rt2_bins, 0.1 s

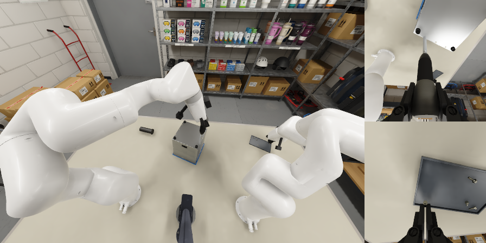R 509 -595 808, 20 -5 -98, 23 97 0, 2. L 329 -51 1149, 6 -42 -91, 99 14 0, 34. Camera -81 9 1568, 68 8 -73, 11 -99 0

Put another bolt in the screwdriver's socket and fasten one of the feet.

0 128 128 130 128 128 128 250 127 129 128 128 128 128 198
